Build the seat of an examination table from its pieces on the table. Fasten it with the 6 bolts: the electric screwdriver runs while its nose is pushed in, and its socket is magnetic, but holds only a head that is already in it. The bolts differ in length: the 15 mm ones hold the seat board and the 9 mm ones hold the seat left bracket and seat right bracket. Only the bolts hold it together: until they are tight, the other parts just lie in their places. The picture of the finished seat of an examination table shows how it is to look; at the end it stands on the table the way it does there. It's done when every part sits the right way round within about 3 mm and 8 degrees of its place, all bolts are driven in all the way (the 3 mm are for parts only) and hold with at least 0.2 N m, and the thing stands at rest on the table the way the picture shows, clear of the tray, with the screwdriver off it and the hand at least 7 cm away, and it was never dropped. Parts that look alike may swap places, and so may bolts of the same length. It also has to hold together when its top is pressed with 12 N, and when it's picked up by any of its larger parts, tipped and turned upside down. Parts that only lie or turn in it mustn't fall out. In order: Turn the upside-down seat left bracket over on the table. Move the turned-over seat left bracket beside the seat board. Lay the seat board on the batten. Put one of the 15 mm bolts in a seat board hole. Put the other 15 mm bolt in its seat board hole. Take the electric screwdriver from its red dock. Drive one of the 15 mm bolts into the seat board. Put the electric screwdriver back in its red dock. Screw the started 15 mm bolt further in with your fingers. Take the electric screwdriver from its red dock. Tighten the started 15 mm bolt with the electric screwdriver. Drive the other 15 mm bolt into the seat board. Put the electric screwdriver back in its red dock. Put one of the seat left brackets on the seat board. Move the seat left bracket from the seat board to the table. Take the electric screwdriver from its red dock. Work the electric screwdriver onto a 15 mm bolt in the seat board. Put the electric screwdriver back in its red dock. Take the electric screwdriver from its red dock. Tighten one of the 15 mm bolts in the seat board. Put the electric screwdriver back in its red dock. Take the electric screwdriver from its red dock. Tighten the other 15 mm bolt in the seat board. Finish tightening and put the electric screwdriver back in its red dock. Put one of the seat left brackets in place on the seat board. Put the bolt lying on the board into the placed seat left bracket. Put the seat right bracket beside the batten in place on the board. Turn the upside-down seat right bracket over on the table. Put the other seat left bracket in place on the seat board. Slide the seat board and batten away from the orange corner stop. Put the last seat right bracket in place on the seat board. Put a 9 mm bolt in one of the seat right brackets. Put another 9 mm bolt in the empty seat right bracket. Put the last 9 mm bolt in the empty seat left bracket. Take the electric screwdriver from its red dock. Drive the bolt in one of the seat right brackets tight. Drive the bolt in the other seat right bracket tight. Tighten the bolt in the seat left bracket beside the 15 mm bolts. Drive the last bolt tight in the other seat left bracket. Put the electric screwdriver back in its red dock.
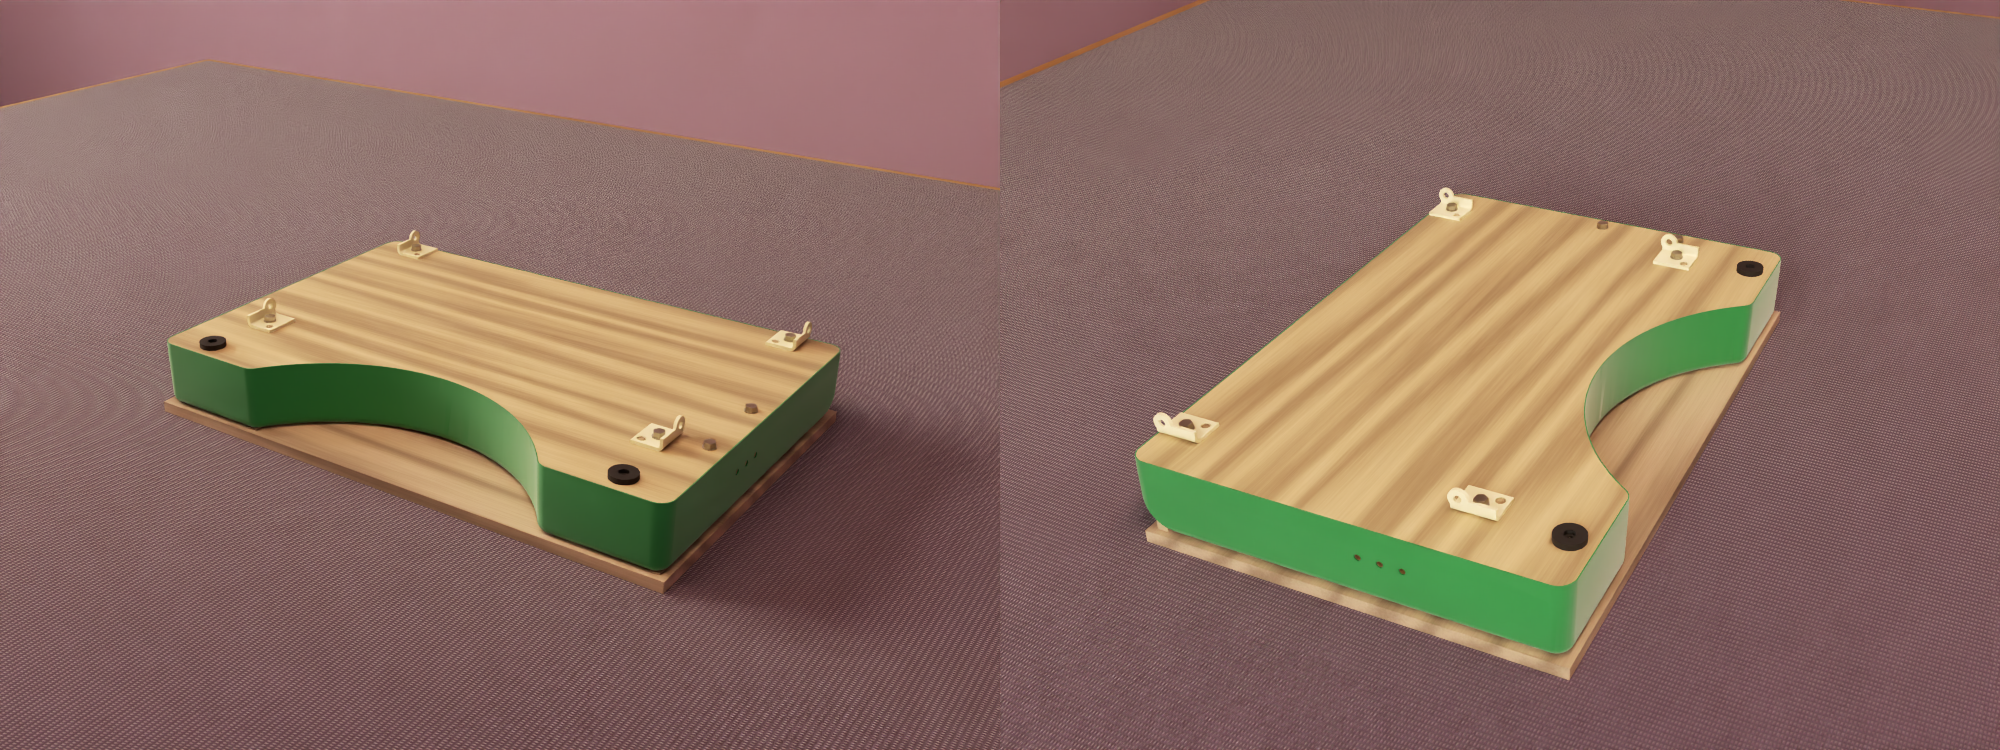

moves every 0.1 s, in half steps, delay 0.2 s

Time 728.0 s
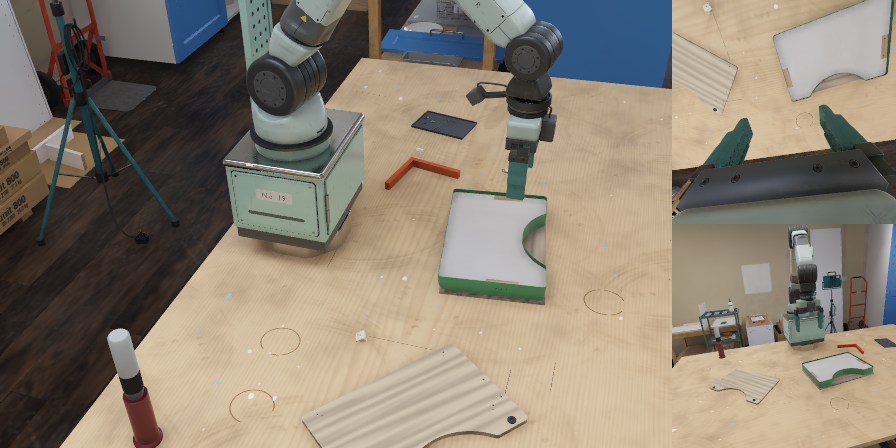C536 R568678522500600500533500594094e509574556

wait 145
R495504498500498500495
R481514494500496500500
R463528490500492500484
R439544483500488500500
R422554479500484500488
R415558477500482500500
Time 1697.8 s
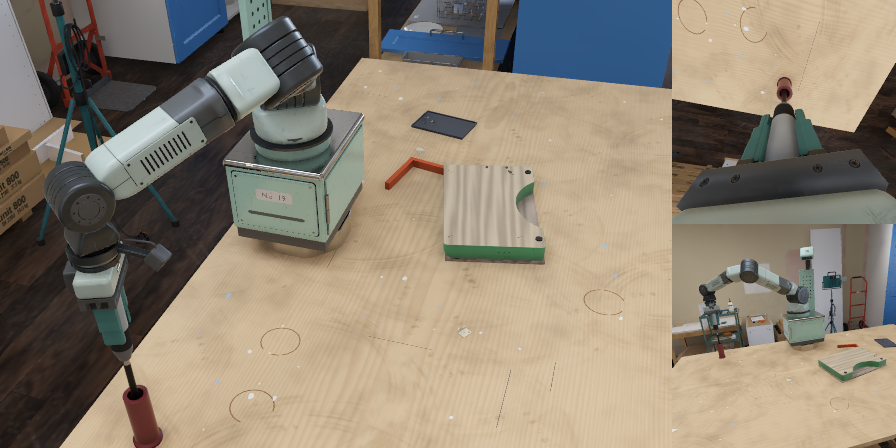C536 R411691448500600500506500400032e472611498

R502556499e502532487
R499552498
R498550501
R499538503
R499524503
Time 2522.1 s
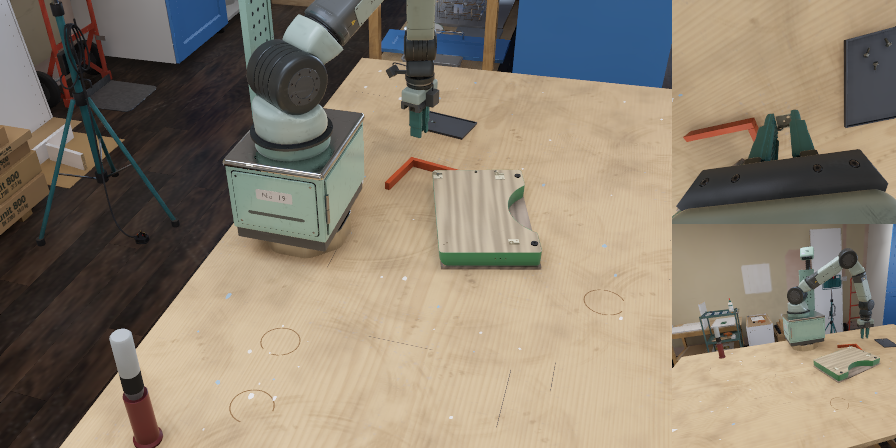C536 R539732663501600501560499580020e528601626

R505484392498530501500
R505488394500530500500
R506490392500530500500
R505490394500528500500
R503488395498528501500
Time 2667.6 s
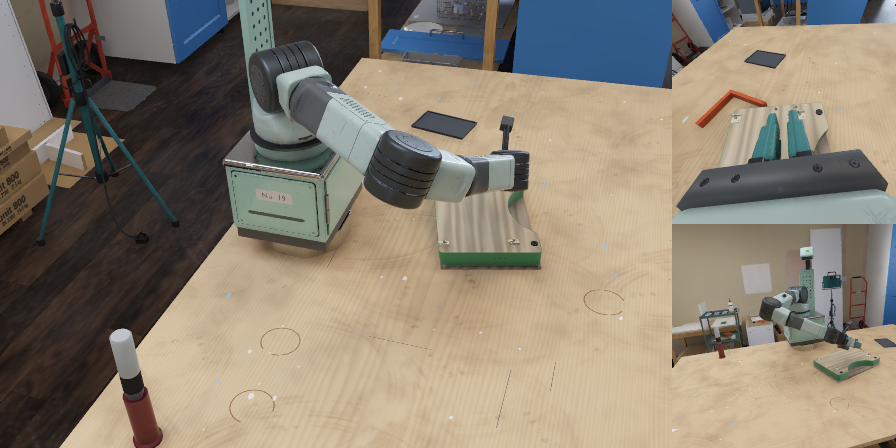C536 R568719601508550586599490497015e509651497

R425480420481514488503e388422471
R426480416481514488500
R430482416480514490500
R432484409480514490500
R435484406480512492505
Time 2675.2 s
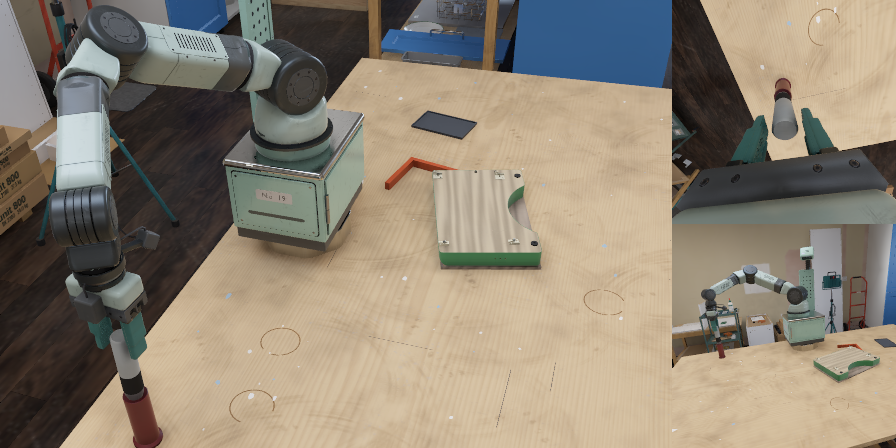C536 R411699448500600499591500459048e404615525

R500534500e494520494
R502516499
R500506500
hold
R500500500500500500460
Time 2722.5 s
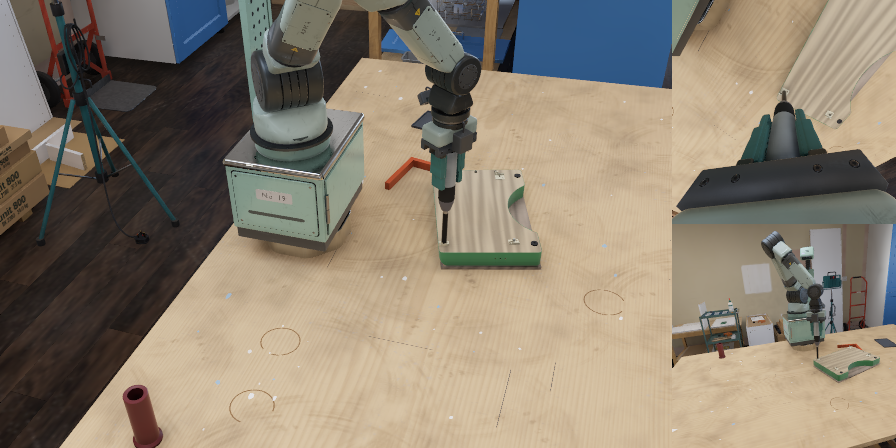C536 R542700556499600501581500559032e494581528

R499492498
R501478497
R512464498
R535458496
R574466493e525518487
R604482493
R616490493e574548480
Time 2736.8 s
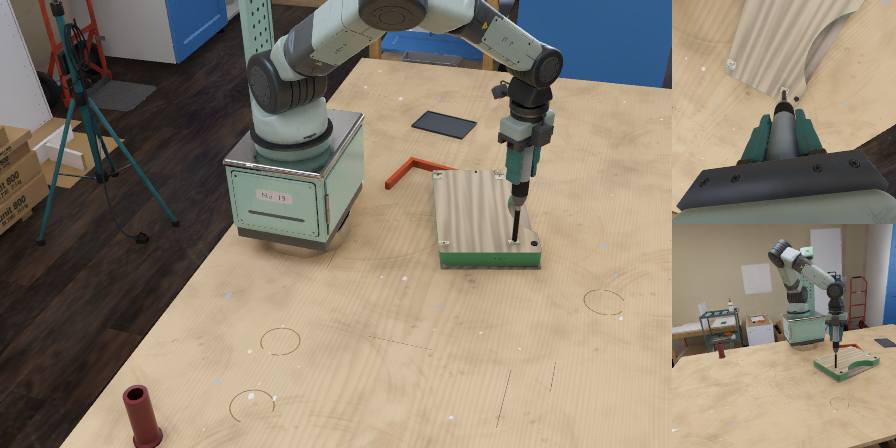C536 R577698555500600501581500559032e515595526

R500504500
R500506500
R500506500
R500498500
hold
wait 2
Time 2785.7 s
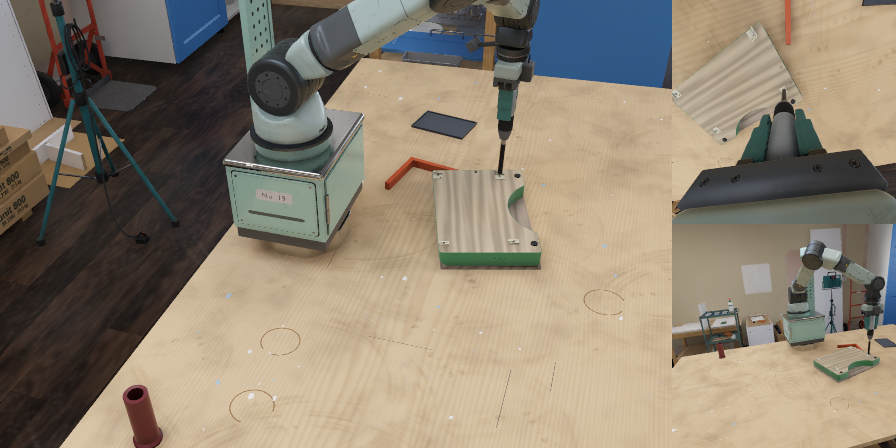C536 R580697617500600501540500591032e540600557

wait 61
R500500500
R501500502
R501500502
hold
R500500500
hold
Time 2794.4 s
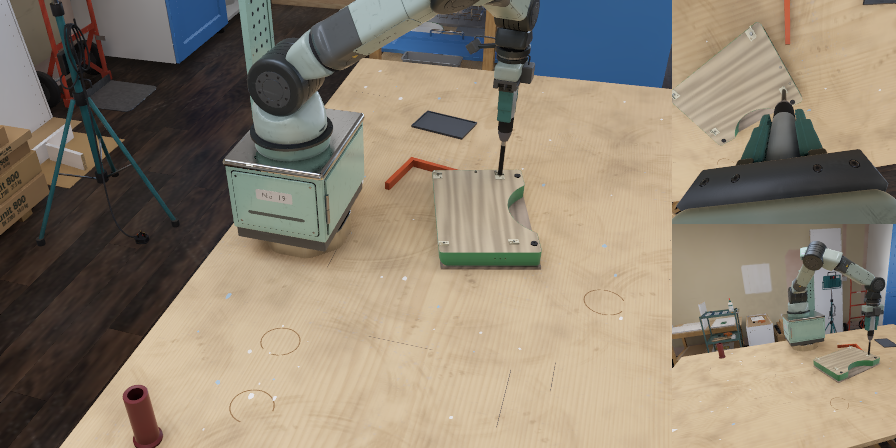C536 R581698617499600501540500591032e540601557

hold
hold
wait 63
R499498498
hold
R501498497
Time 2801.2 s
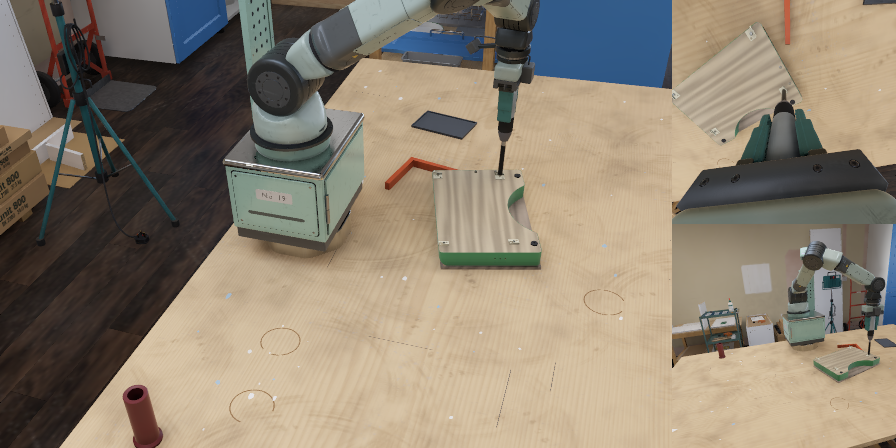C536 R581698617500600501540500591032e540601557

R500498500
hold
hold
hold
hold
hold
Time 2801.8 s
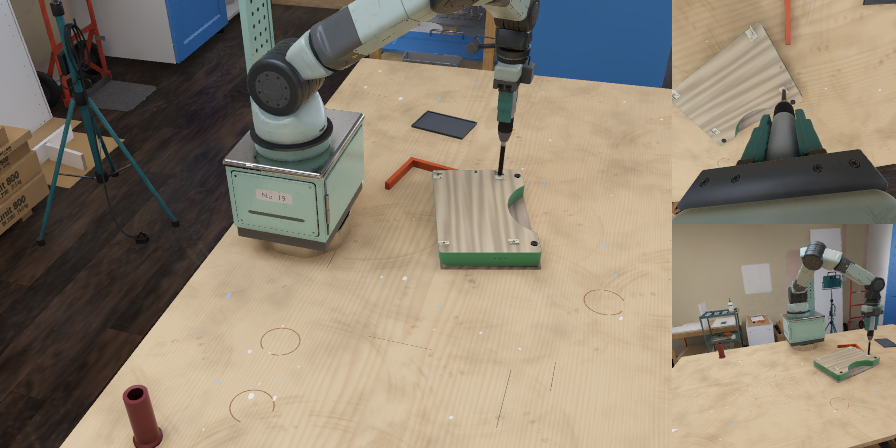C536 R581698617500600501540499591032e540600557

hold
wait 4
R500500500e504506499
hold
R500502500
R500504500
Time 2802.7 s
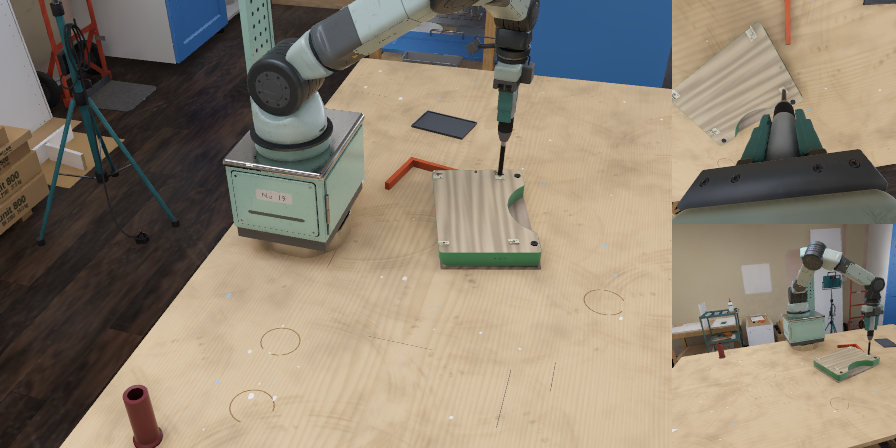C536 R581698617500600501540500592032e540601557

R500498500
hold
hold
hold
hold
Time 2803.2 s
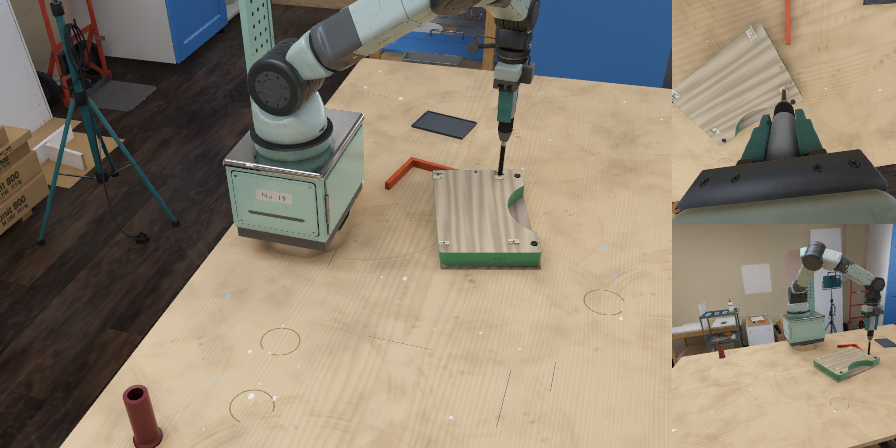C536 R581698617500600501540500591032e540601557

hold
hold
hold
hold
hold
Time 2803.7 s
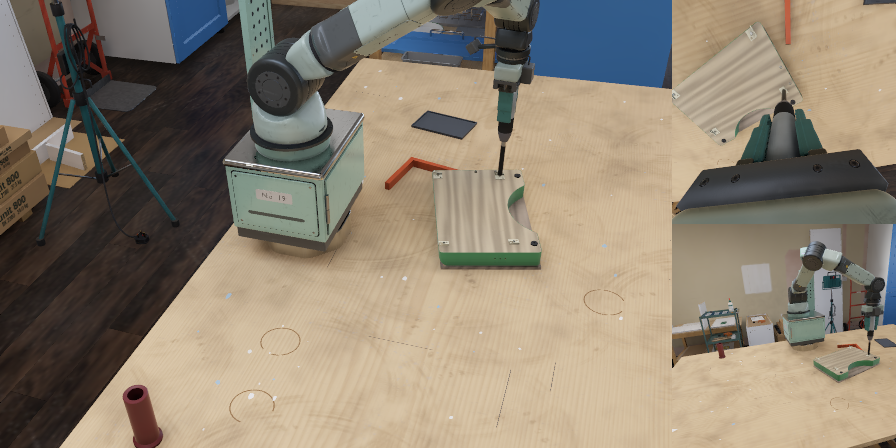C536 R581698617500600501540500591032e540601557

hold
hold
hold
hold
hold
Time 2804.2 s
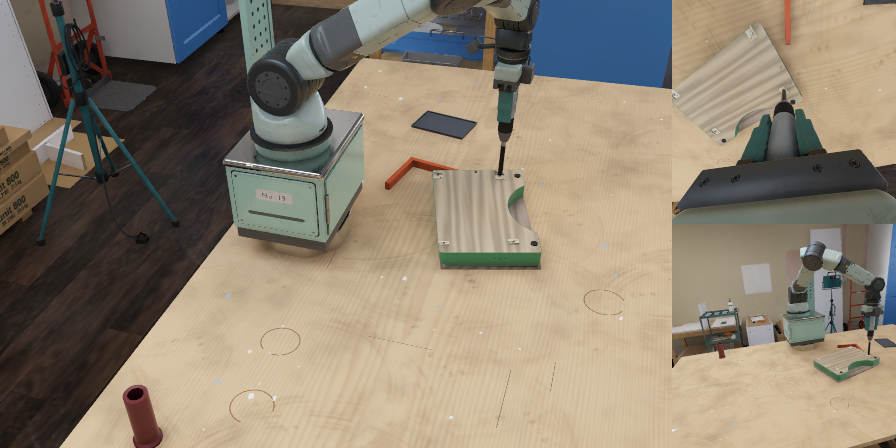C536 R581698617500600501540500591032e540601557

hold
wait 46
R500496500
R500494500
R503492501
R504492501
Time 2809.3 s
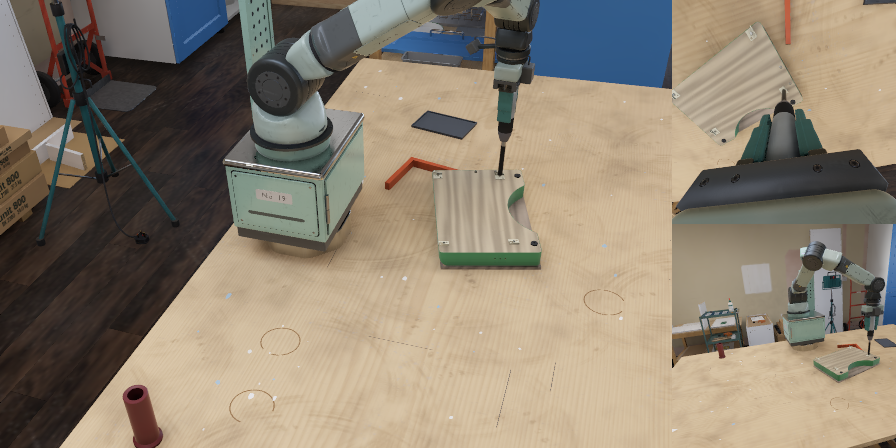C536 R581698617500600501540500591032e540601557

R506492504
R507494508
R508498512
R508502510
R504504505
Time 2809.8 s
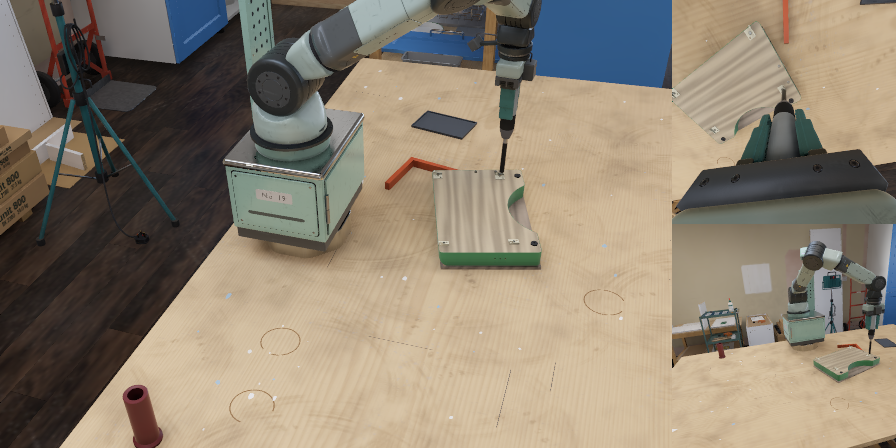C536 R582697618500600501540499592032e541601558

R500504500
hold
hold
hold
hold
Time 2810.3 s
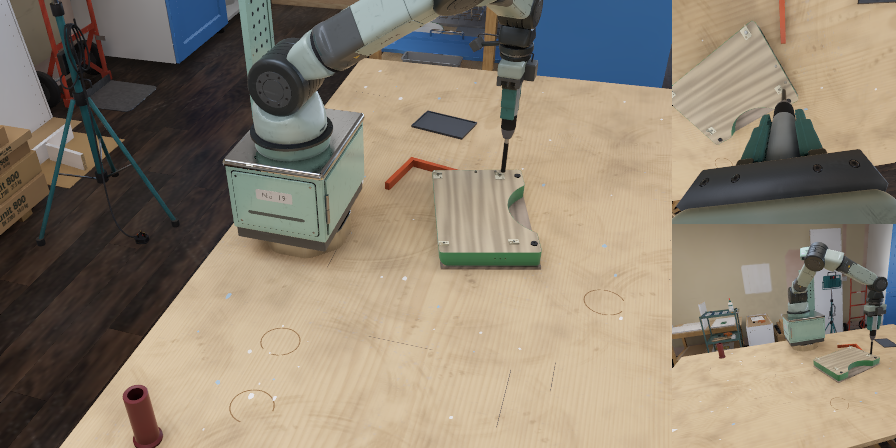C536 R583698619500600501540499591032e541602559

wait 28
R500500500
hold
hold
hold
hold
hold
hold
hold
hold
hold
R500500500
hold
hold
hold
hold
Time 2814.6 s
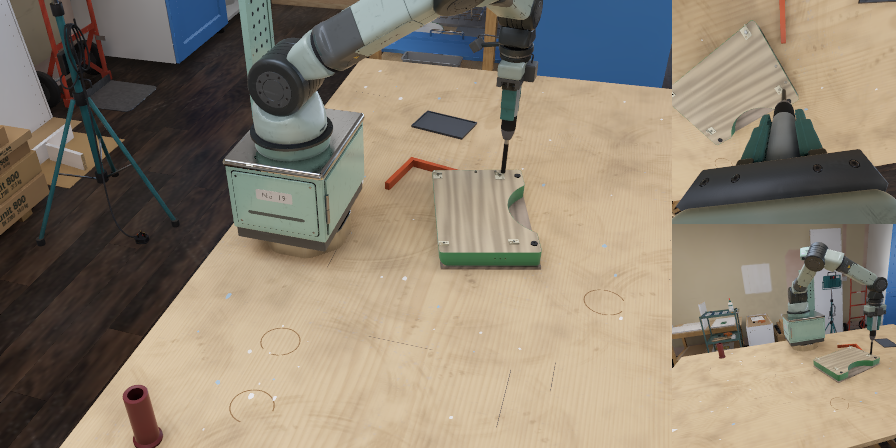C536 R583698619500600501540499591032e542602559

hold
hold
hold
hold
hold
hold
R500500500
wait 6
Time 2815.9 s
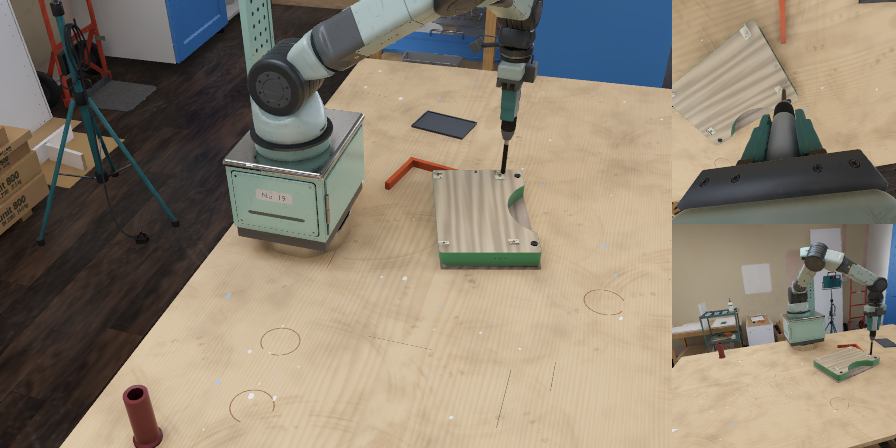C536 R583698619500600501540500591032e542602559

hold
hold
hold
hold
hold
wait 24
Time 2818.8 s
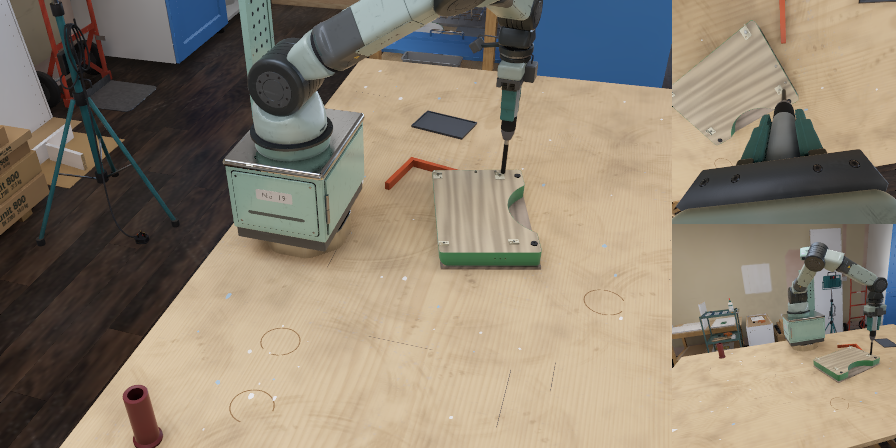C536 R583698619500600501540500591032e542602559

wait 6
R500496500
R498492501
R497488499
R499486496
hold
R499494498
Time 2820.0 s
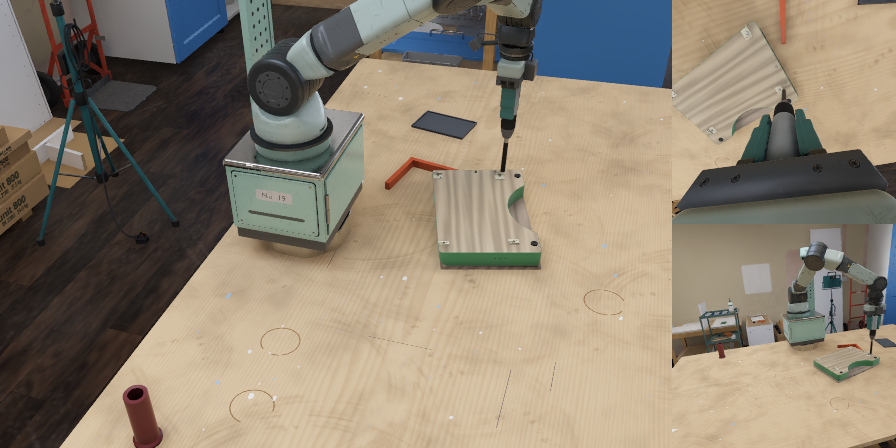C536 R582697619500600501540499592032e541601558

hold
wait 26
R497498497
R496498495
R494500494
R494502494
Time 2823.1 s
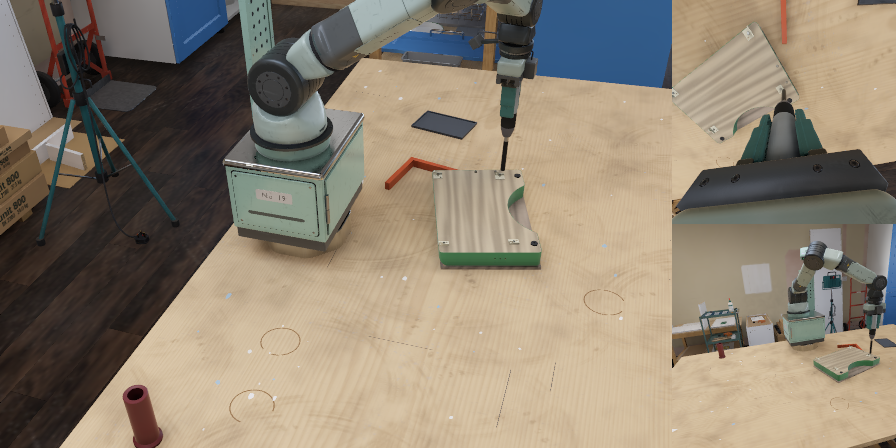C536 R582696618500600501540500591032e540600558

R494504496
R497504497
R499504498
hold
R500502500
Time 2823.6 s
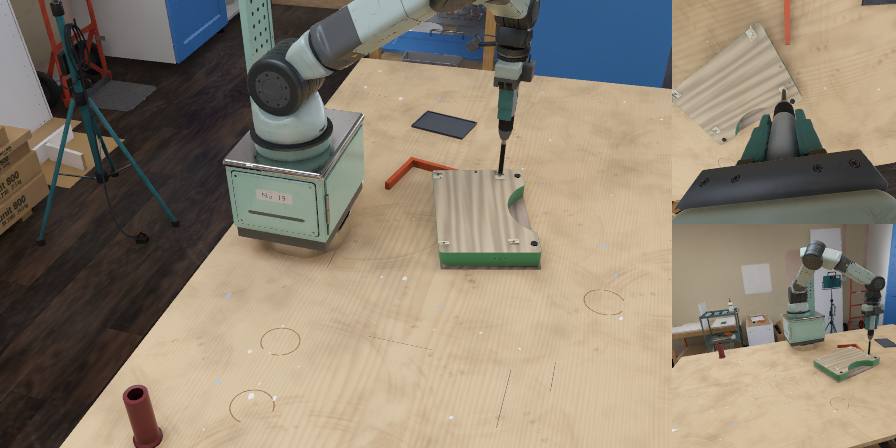C536 R581697617500600501540499591032e540600557

R501502502
R500504500
R502502499
R502502499
R500502500
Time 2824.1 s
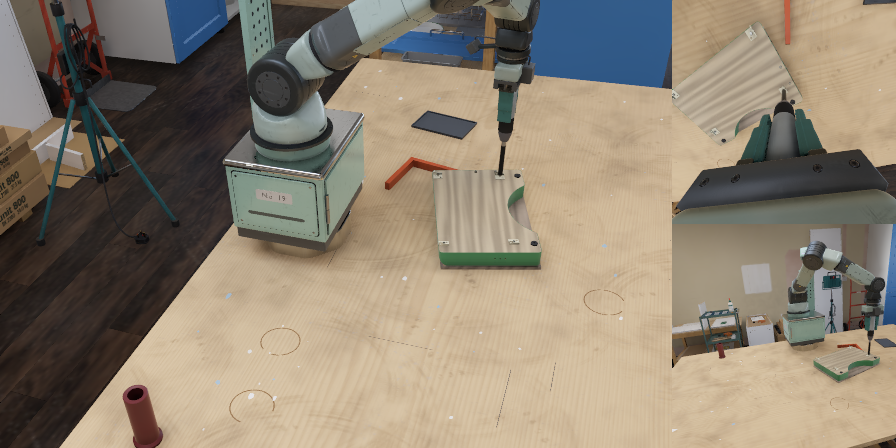C536 R581698617499600501540500591032e540601557

R500504500
hold
R500498500
hold
hold
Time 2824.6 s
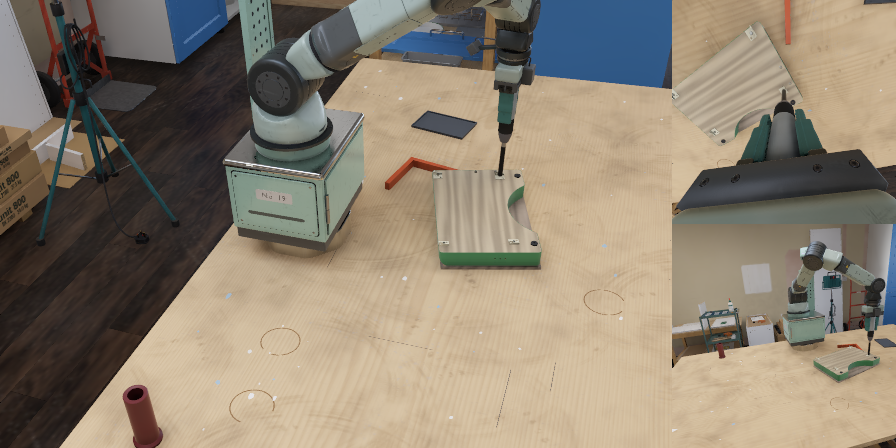C536 R581699617499600501540500591032e540601557

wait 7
R500500500
R500504500
R500506500
R500510500
R500510500
hold
R499508498
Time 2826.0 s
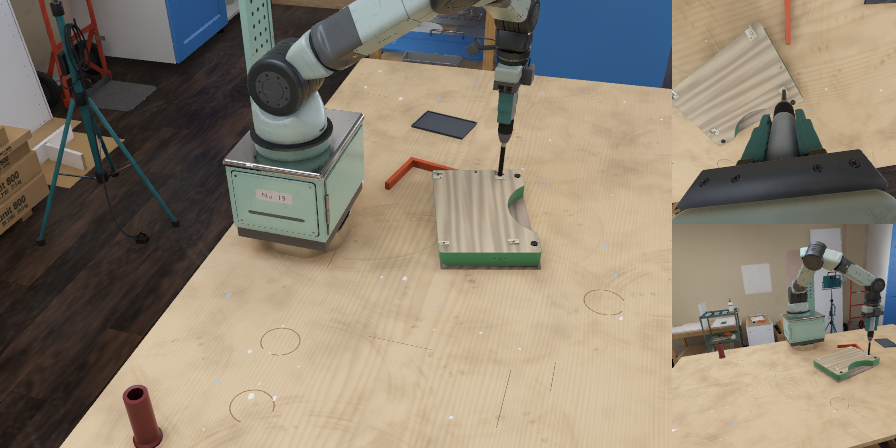C536 R581699617499600501540500591032e541601558

R499508498499500498500
hold
hold
hold
hold
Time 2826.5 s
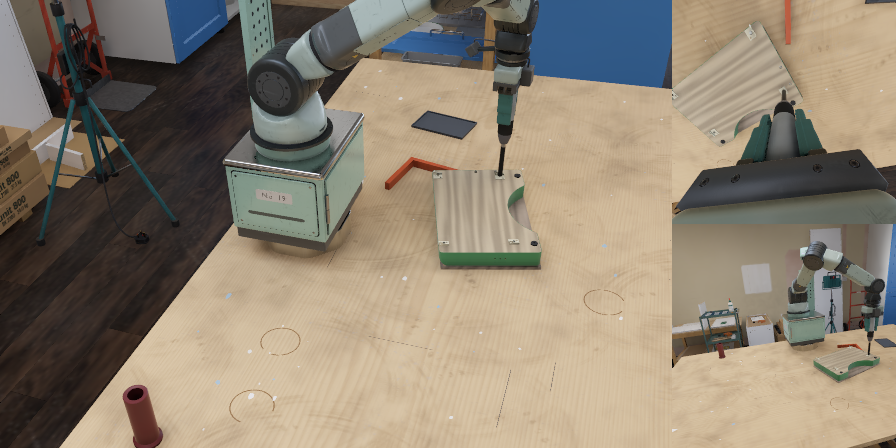C536 R581700617500600501540500592032e541601558

hold
R502508499
hold
hold
hold
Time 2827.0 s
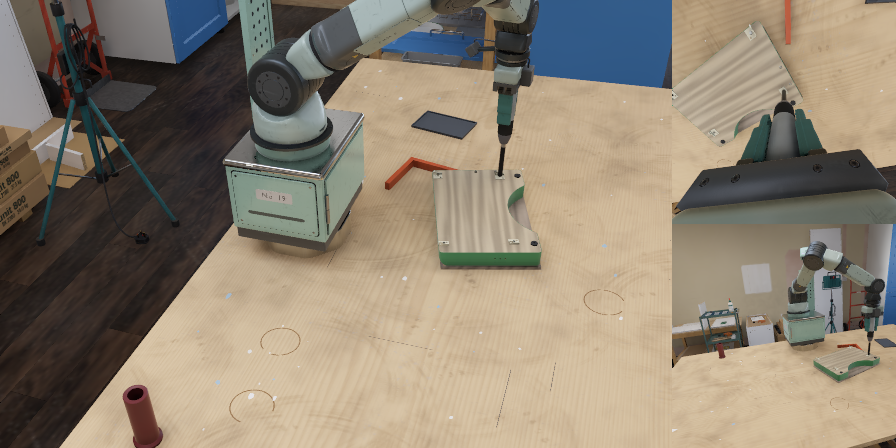C536 R581700617499600500540500592032e541601558

hold
hold
hold
hold
R501508497
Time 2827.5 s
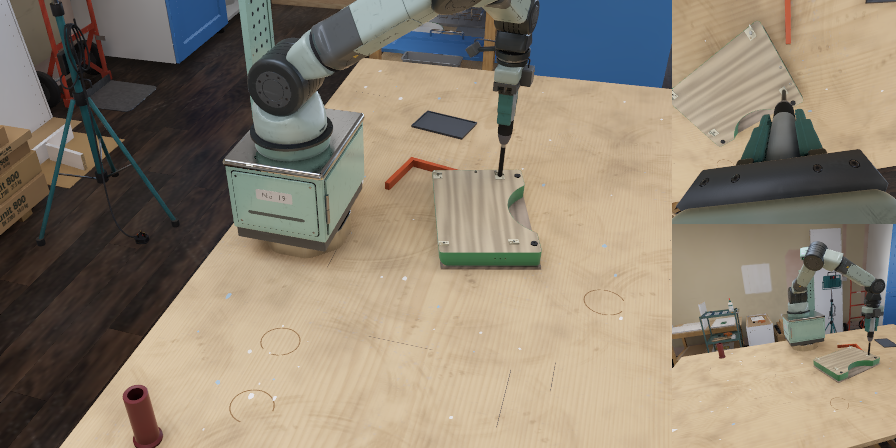C536 R581700617499600500540500592032e541601558

hold
hold
hold
hold
hold
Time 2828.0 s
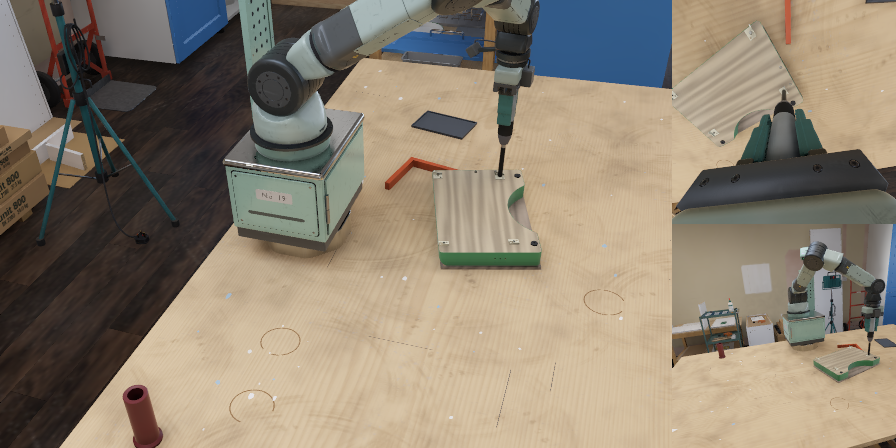C536 R581700617499600500540500592032e541601558

hold
R500508500
hold
hold
hold
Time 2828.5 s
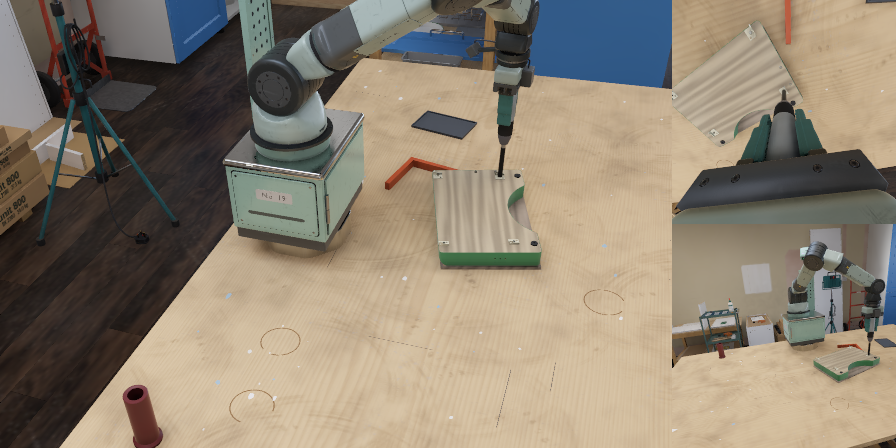C536 R581700617500600500540500592032e541601558

R501508497
hold
hold
hold
R501508497
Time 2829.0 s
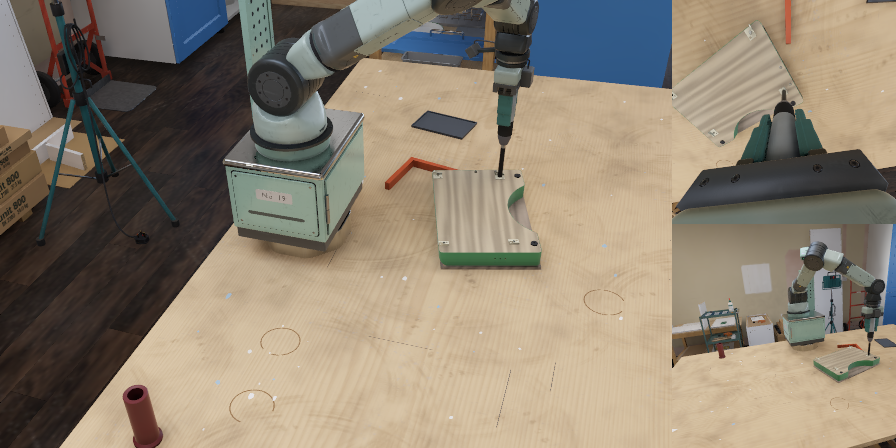C536 R581700617500600500539500592032e541601558

hold
hold
hold
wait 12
R501504497
R500494500
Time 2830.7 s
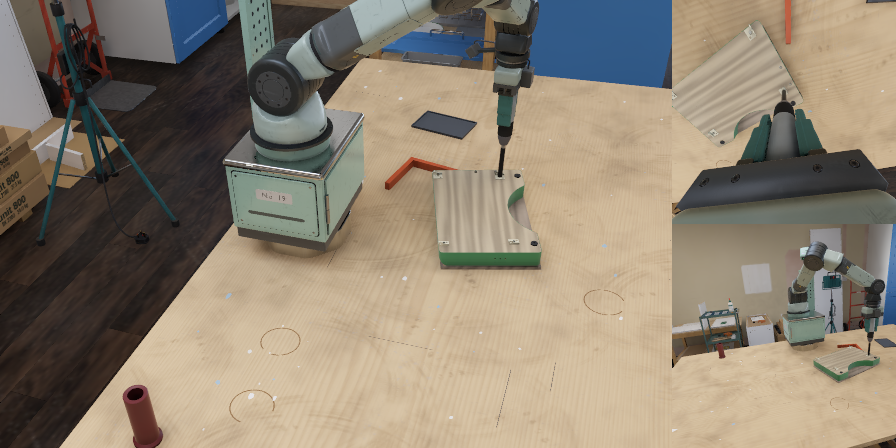C536 R581700617499600500540500592032e541601558

R497482499
R489468500500496500500
R473458501500488500500
R437468507500472500500e472470487
R406480510500458500500
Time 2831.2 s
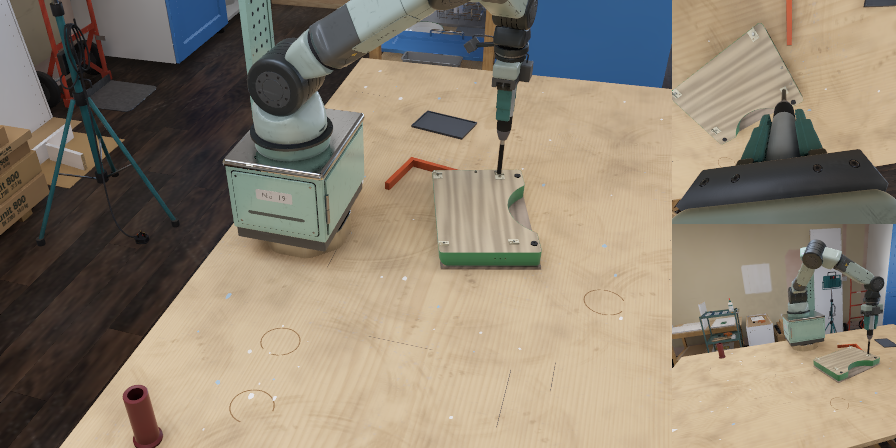C536 R578695617500600501537500593032e538597557

R394488512498450501500
R396490511498450501500e470470494
R406496510500456500500
R426504507500466500500
R457514505501480502500
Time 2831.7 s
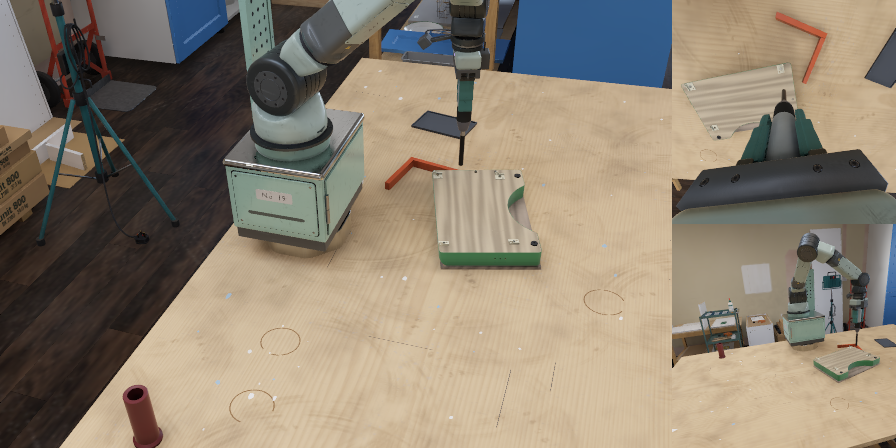C536 R554692620501600500498500600032e530589555

R486520503
R498514501
hold
hold
hold
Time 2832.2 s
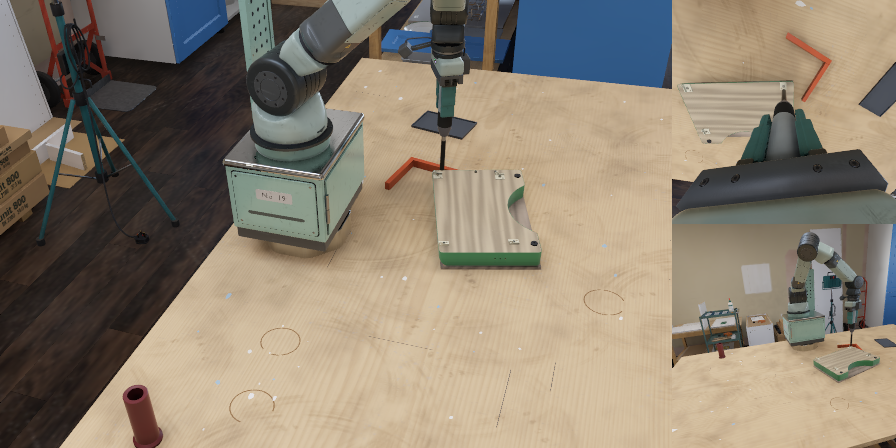C536 R548695620500600500490500599032e530589556

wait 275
R498500501
R496502499
R494504500
R491504499
R491504499
R493504498
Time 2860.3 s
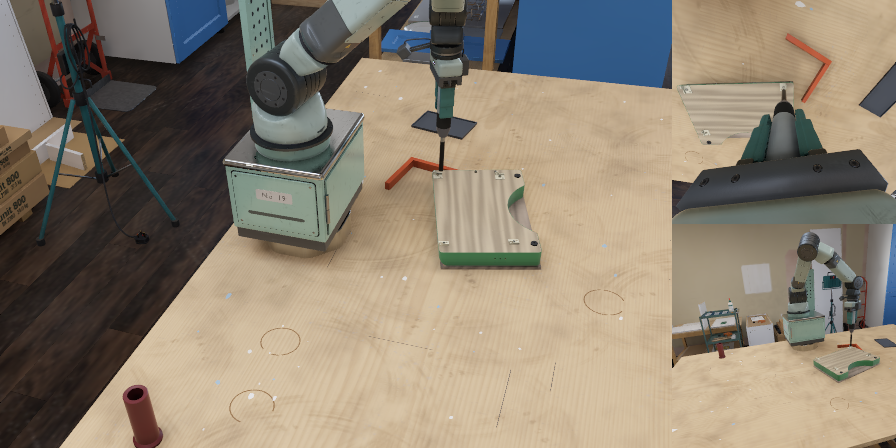C536 R547696620500600500490500599032e530589556

R497504499
R498504501
hold
R500502500e506506498
R500502500
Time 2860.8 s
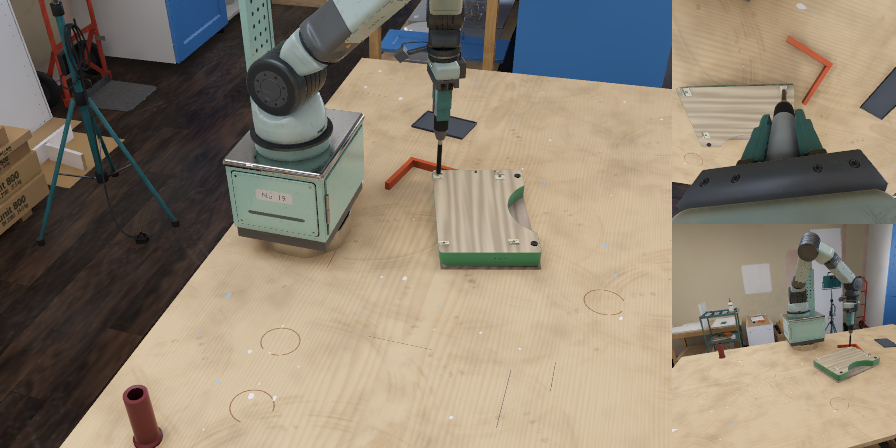C536 R546698620500600500490500599032e531589557

R500504500
hold
R500504500
R500498500
hold
hold
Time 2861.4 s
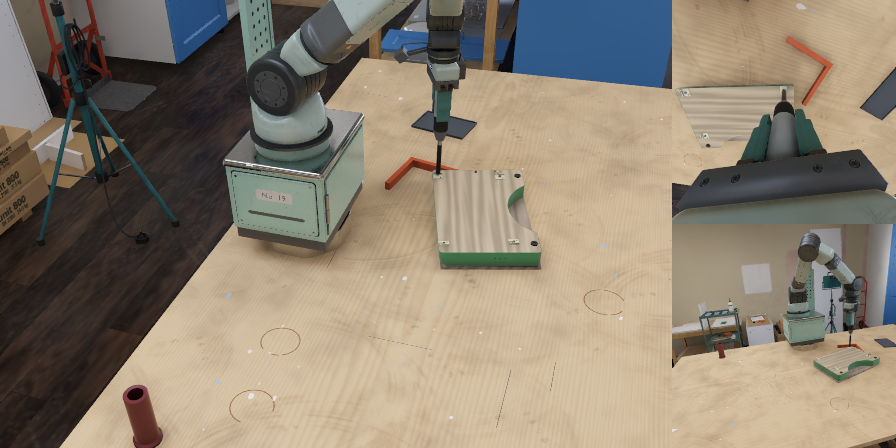C536 R546698620500600500490500599032e531590557

hold
hold
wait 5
R500504500
R500514500
hold
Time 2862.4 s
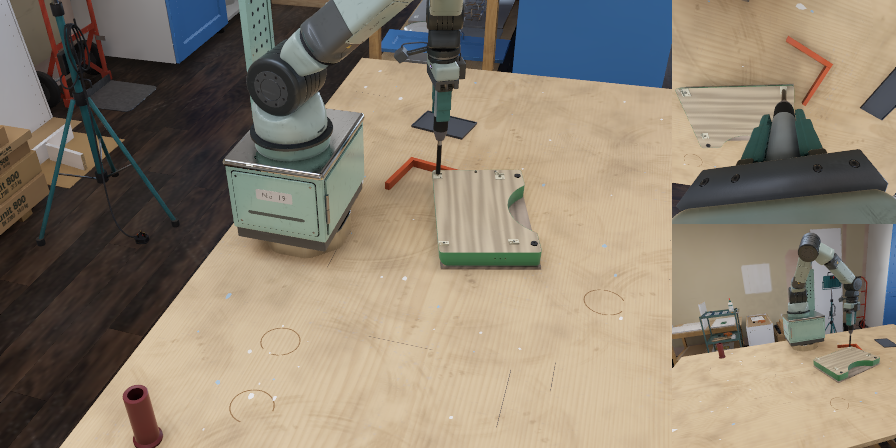C536 R546698620500600500490500599032e531590557

R500500500
R501496497
hold
R500498500
hold
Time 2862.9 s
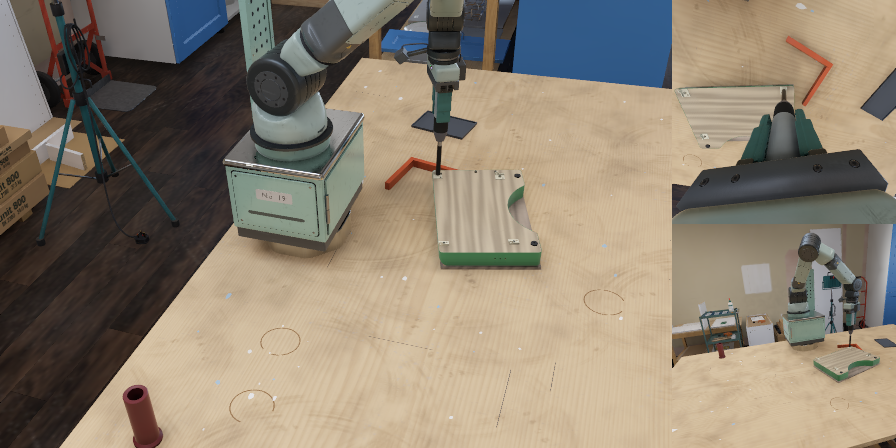C536 R546699620499600501490499599032e531590556

R500498500
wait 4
R500500500
R502504499
R502506499
R502508499499500498500
R500508500
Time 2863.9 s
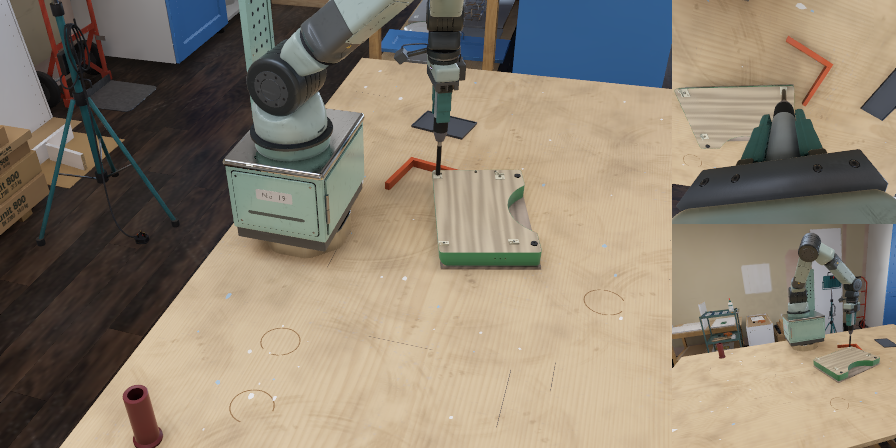C536 R546699620499600500490500599032e532591557

R500508500
hold
hold
hold
hold
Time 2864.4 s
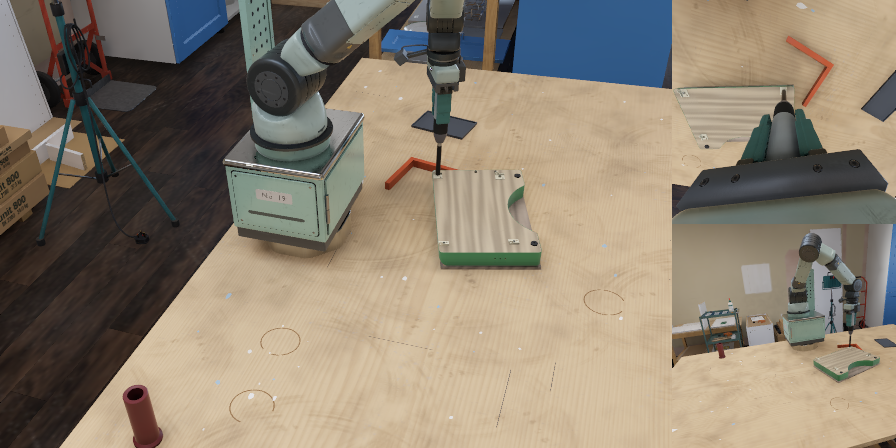C536 R546700620500600500489500599032e532591558

hold
R502508499
hold
hold
hold
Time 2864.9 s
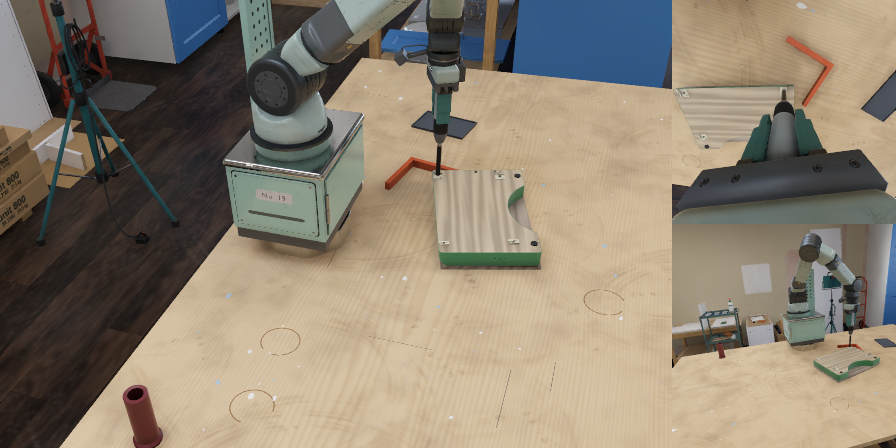C536 R546700620500600500489500599032e532591558

hold
hold
hold
hold
R502506499
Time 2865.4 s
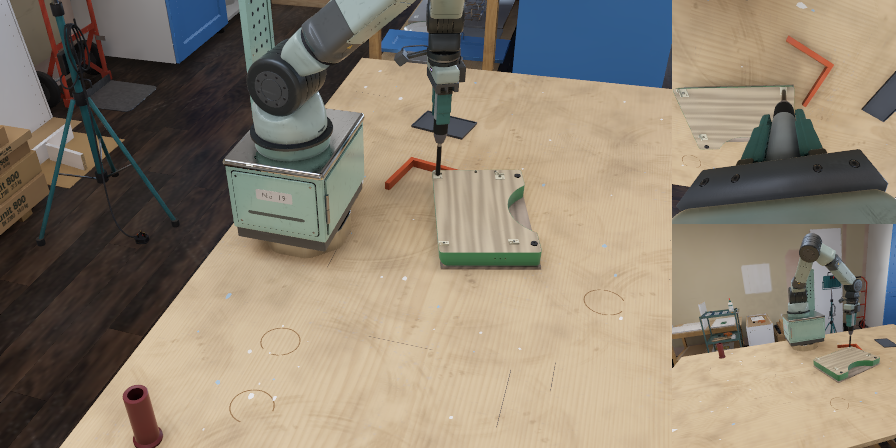C536 R546700620499600500489500599032e532591558

hold
hold
R502506499
hold
R501506497
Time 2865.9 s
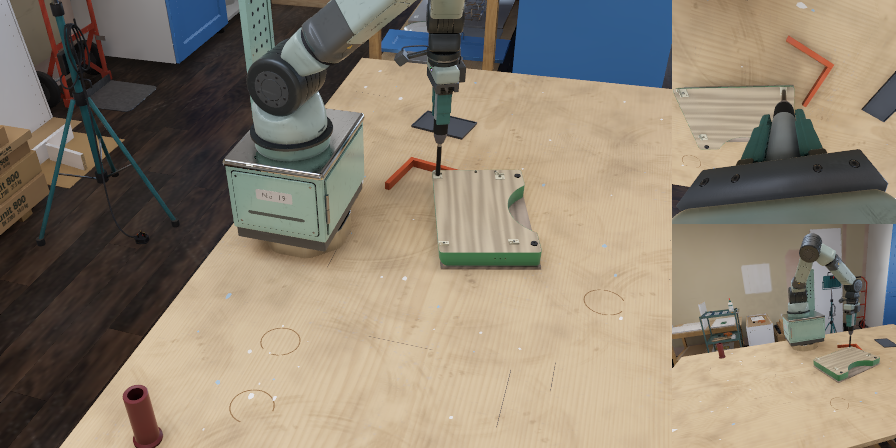C536 R546700621499600500489500599032e532591558

hold
R501506497
R502508499
hold
hold
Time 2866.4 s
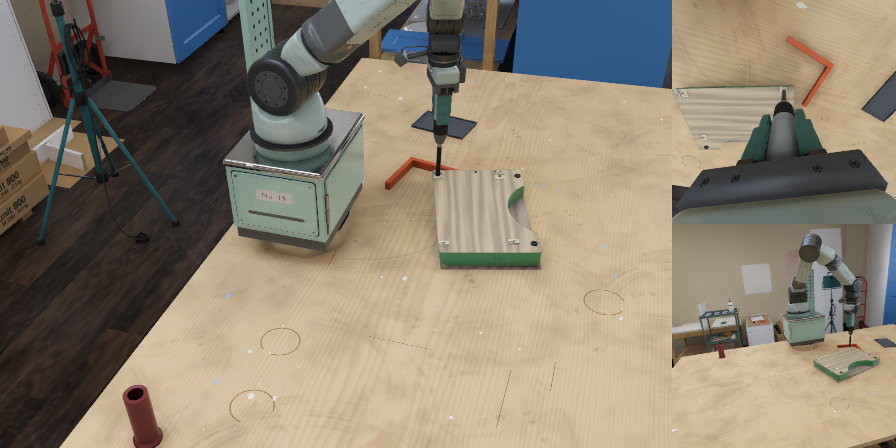C536 R546700620499600500489500599032e532591558

hold
hold
hold
hold
hold
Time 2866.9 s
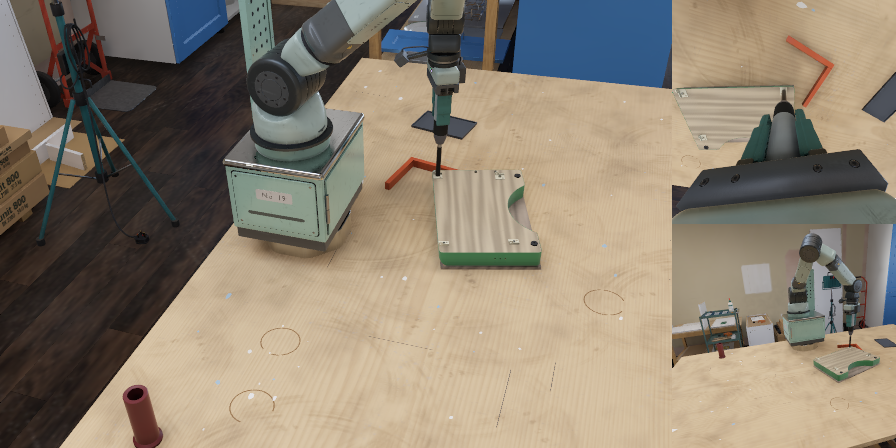C536 R546700620499600500489500599032e532591558

hold
R502506499
hold
hold
R502506499
